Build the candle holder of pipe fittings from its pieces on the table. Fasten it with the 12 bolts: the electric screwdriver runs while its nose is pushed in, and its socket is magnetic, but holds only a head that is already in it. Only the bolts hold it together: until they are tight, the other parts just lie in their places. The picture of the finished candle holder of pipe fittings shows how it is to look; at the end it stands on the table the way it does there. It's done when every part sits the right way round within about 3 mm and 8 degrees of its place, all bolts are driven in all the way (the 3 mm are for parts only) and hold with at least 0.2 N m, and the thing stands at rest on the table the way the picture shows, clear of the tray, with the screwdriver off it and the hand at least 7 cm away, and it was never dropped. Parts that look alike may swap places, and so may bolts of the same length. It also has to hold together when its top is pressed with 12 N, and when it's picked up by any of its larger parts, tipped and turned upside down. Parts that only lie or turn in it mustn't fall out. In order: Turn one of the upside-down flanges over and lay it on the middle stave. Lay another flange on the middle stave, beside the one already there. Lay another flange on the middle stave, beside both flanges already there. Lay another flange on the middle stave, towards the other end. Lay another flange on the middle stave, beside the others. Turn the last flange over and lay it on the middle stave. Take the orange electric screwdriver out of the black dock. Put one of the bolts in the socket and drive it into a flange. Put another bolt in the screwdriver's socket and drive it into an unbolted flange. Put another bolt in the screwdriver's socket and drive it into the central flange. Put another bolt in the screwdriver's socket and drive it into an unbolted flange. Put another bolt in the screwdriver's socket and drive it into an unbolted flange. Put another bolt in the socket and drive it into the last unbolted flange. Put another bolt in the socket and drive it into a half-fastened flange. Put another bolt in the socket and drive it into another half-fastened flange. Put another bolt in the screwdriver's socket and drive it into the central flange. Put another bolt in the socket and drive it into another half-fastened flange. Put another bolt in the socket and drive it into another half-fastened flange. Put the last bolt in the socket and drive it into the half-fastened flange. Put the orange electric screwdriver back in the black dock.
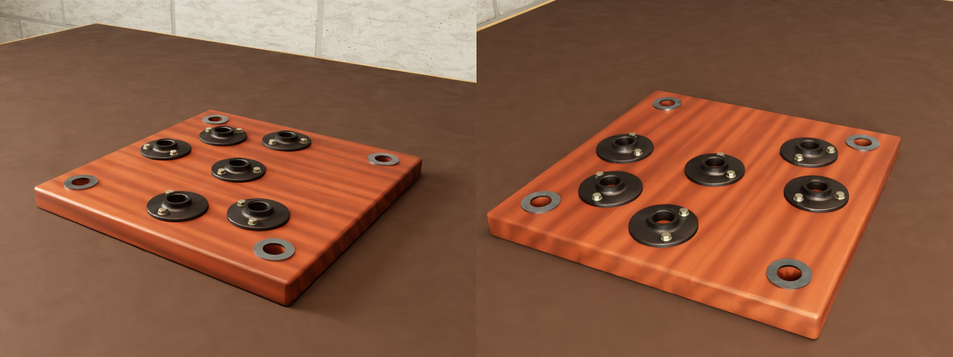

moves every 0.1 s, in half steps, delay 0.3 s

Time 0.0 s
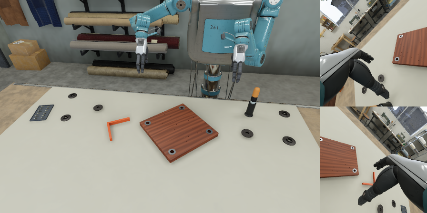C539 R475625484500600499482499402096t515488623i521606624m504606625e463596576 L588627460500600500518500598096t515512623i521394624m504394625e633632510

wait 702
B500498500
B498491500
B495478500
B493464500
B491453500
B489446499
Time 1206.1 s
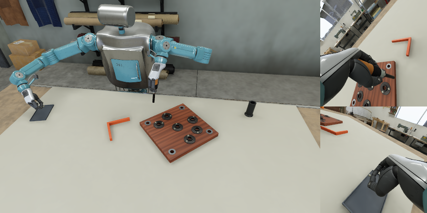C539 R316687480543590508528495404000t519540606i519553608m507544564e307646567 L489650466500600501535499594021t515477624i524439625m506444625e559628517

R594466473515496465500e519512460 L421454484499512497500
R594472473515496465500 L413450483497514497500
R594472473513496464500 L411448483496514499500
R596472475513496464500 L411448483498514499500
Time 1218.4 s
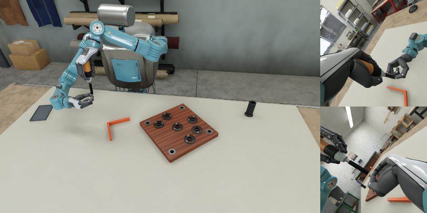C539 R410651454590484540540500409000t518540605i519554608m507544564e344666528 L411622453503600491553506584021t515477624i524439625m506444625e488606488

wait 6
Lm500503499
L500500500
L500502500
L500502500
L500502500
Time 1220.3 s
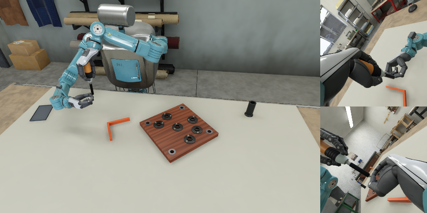C539 R410651454590484540540500409000t518541605i519554608m507544564e344666528 L411623454503600491553506584021t515477624i524439625m506444625e488607487

hold
L501500503
Rt500502499 L499500502
hold
R500498500
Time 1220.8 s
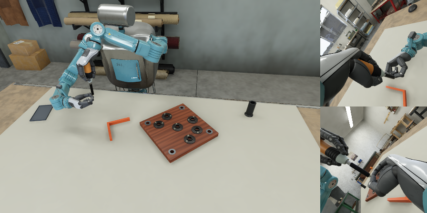C539 R410651454590484540540500409000t518541605i519554609m507544564e344666528 L411623453503600491553506584021t515477624i524439625m506444625e488607487

L500496500
L500488500i499506498
L500482500
Ri501497498 L501480496t501490499
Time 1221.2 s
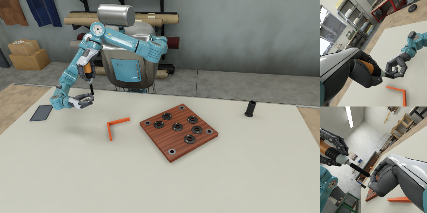C539 R410651454590484540540500409000t518541605i519554609m507544564e344666527 L411624454503600491553506584021t515477624i524439625m506444625e488607487

L500480492
L500484487
L498490487
hold
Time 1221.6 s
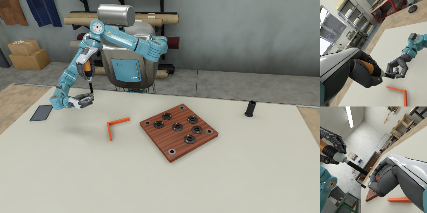C539 R410651454590484540540500409000t518540605i519554609m507544564e344666527 L411621453503600491553506584021t515477624i524439625m506444625e488606488

L499496497497500501500
hold
Ri500496498
hold
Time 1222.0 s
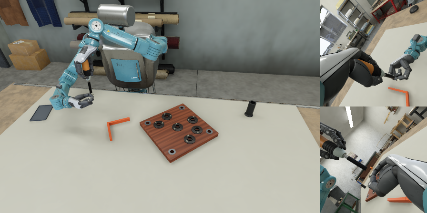C539 R410651454590484540540500409000t518540605i519554608m507544564e344666527 L410619451503600491553506584021t515477625i524439625m506444625e486605488

Rt501502500
hold
Lt502490498
hold
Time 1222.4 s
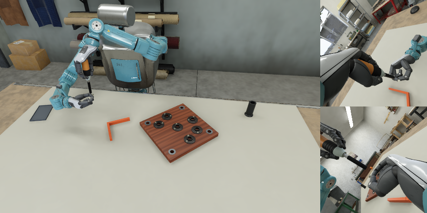C539 R410651454590484540540500409000t518540605i519554608m507544564e344666527 L410618451502599490553507584021t515477625i524439625m506444625e486605488

Rt500503498
Lt501490498
hold
hold
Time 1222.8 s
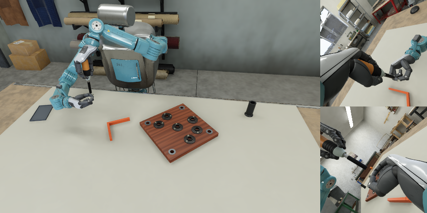C539 R410651454590484540540500409000t519540606i519553608m507544564e344666527 L410619451502599490553507584021t515477625i524439625m506444625e486605488

hold
hold
hold
hold
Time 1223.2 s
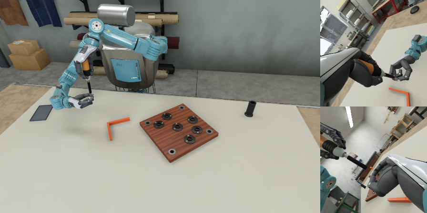C539 R410651454590484540540500409000t518540606i519553608m507544564e344666527 L410619451502599490553507584021t516477625i524439625m506444625e486605488

hold
hold
hold
hold
hold
hold
hold
hold
Lt500490498
hold
hold
Lt501490498
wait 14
L501500503500498500500
L501502504500494500500
L500506506498488499500
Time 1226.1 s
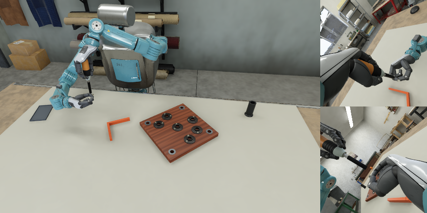C539 R410651454590484540540500409000t518540606i519553608m507544564e344666527 L410619451502599490553507584021t515477625i524439625m506443625e486605488

L501510509494482500500
L501510509494482500500
L502508507496488501500
L501504504498494499500
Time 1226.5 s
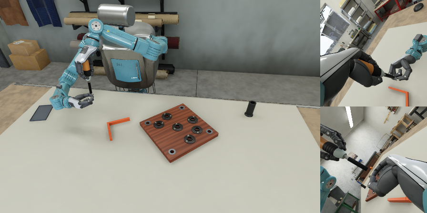C539 R410651454590484540540500409000t518540606i519553608m507544564e344666527 L411620452503599489548508587021t515477625i524439625m506443625e486605488

hold
hold
hold
hold
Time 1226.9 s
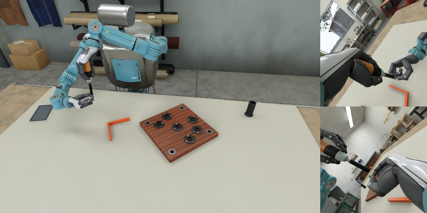C539 R410651454590484540540500409000t518540606i519553608m507544564e344666527 L411621453504599486541511591021t515477625i524439625m506443625e486605488

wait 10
Lt502490498
hold
hold
Lt501490498
hold
hold
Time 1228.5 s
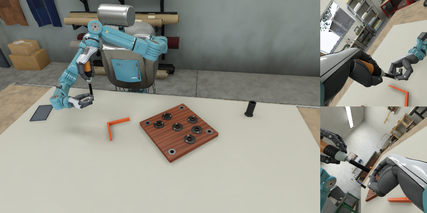C539 R410651454590484540540500409000t518540606i519553608m507544564e344666527 L411621453504599486541511591021t516477625i524439625m506444625e486605488

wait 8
Lm500502499
Lt500490498
hold
Lm500503499
hold
hold
Lt501490498
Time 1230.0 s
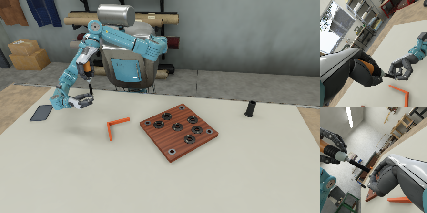C539 R410651454590484540540500409000t518540606i519553608m507544564e344666527 L411621453504599486541511591021t515477625i524439625m506443625e486605488

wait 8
L499500504500502500500
L500500508500506500500
Rt501503499 L500502513498512499500t502490498
L502502515497518497500e518500497
L500504513497518497500
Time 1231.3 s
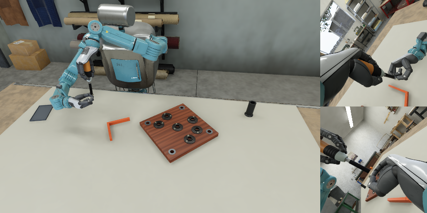C539 R410651454590484540540500409000t518540606i519553608m507544564e344666527 L411622453504599486542511590021t515477625i524439625m506443626e486605488

L500502508499510497500
hold
L499498502502502501500t501490498
Rt500503498 L500500500
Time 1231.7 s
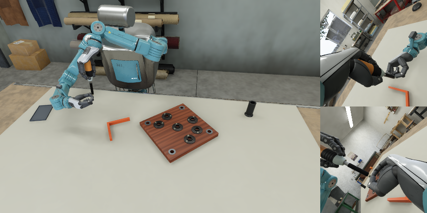C539 R410651454590484540540500409000t519540606i519553608m507544564e343667527 L411623456504599483552512585021t516477625i524439625m506443626e489606487

L500500500500500500500
hold
hold
hold
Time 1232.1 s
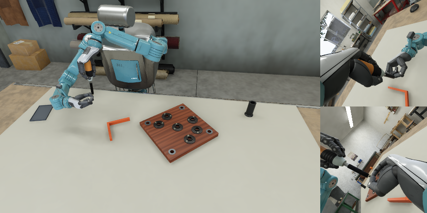C539 R410651454590484540540500409000t519540606i519553608m507544564e343667527 L411623456503599484553512584021t516477625i524439625m506443626e489606487

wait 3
L502498501
hold
L501500498
L501502498
L500504500500504500500t500490497
L499502502498508499500
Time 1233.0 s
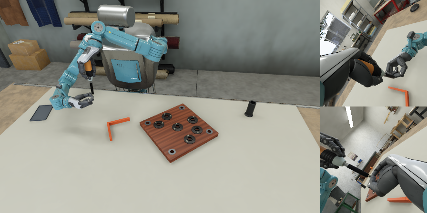C539 R410651454590484540540500409000t519540606i519553608m507544564e343667527 L411623456504599484553512584021t516477625i524439625m506443626e489606487

L497500501499512497500
L497500501499514497500t501490498i499506498
L500500500499510497500
hold
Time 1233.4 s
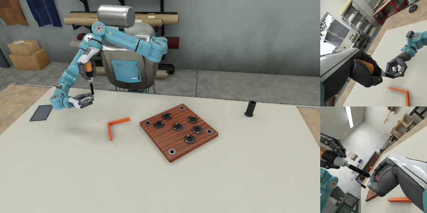C539 R410651454590484540540500409000t518540606i519553608m507544564e343667527 L411623456503598483555512582021t515477624i524439625m506443626e490607487

L500498500502494501500
L503498499503486503500
L503500499503482503500
L502500501501482503500
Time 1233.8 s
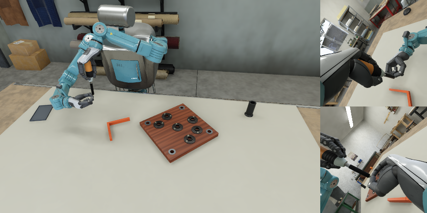C539 R410651454590484540540500409000t518540606i519553608m507544564e343667527 L411624456504598482561512578021t515477624i524439625m506444626e491608487

L500498500501482503500
L500498500503482503500
L501498498
hold
